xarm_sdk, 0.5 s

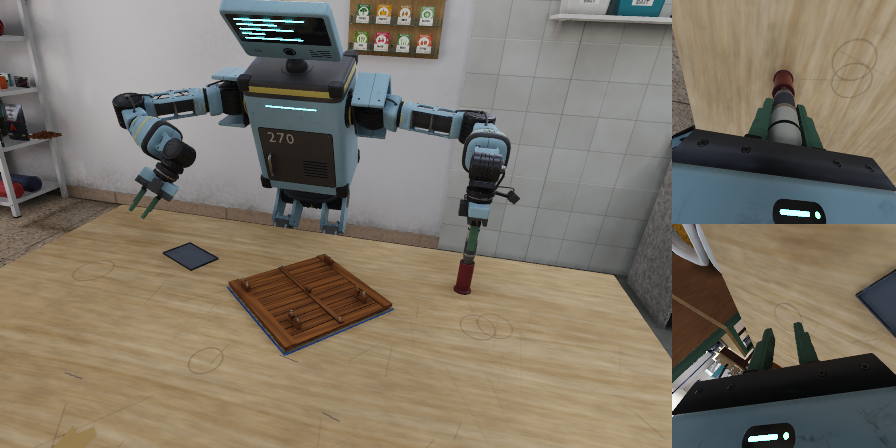R 492 -352 135, 46 -45 -77, -24 77 -59, 28. L 411 595 148, 0 1 -100, 100 0 0, 31. Base. Camera 1493 474 646, -89 -20 -41, -24 97 4
right.set_servo_cartesian([491.8, -351.6, 135.1, -142.4, 14.1, -152.2])
right.set_gripper_position(215)
left.set_servo_cartesian([410.9, 594.7, 147.5, 179.7, -0.3, 90.1])
left.set_gripper_position(239)
base.move(0.0, 0.0, 0.0)

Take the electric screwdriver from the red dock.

right.set_servo_cartesian([491.6, -352.0, 135.2, -142.4, 14.1, -152.2])
left.set_servo_cartesian([411.6, 593.0, 226.9, 179.7, -0.4, 90.1])
left.set_gripper_position(0)
